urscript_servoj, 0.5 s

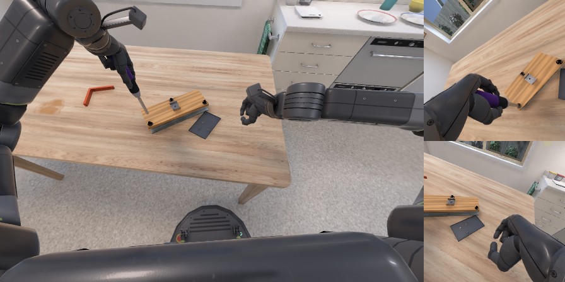R joints 100 59 -99 134 50 -62 99, 435 -130 173, 5 38 -93, 100 -8 2, 1, tips 17 35 106, 18 59 107, 7 43 74, -10 40 66, -21 39 60. L joints 87 43 -56 106 57 -108 59, 520 228 279, -7 4 -100, -97 -22 6, 23, tips 15 -26 124, 24 -64 125, 6 -64 125, -10 -43 57, -22 -42 51. Torso joints 242. Base. Head -3 53. Camera 107 -5 556, 53 -4 -85, -6 -100 0
servoj([1.7538, 1.0241, -1.7294, 2.3305, 0.8786, -1.0794, 1.7209]) # right
rq_move(253) # right
set_thumb([0.017, 0.035, 0.106]) # right
set_index([0.018, 0.059, 0.107]) # right
set_middle([0.007, 0.043, 0.074]) # right
set_ring([-0.010, 0.040, 0.066]) # right
set_little([-0.021, 0.039, 0.060]) # right
servoj([1.5149, 0.7502, -0.9776, 1.8433, 0.9966, -1.8813, 1.0217]) # left
rq_move(194) # left
set_thumb([0.015, -0.026, 0.124]) # left
set_index([0.024, -0.064, 0.125]) # left
set_middle([0.006, -0.064, 0.125]) # left
set_ring([-0.010, -0.043, 0.057]) # left
set_little([-0.022, -0.042, 0.051]) # left
set_torso([0.242])
set_base([0.000, 0.000, 0.0000])
set_head([-0.0590, 0.9225])

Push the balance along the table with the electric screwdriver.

servoj([1.7534, 1.0102, -1.7289, 2.3242, 0.8785, -1.0858, 1.7268]) # right
servoj([1.5123, 0.7562, -0.9753, 1.8357, 0.9978, -1.8743, 1.0127]) # left
rq_move(233) # left
set_thumb([0.016, -0.049, 0.116]) # left
set_index([0.022, -0.053, 0.121]) # left
set_middle([0.006, -0.053, 0.121]) # left
set_ring([-0.010, -0.043, 0.056]) # left
set_base([-0.037, -0.093, 0.1586])
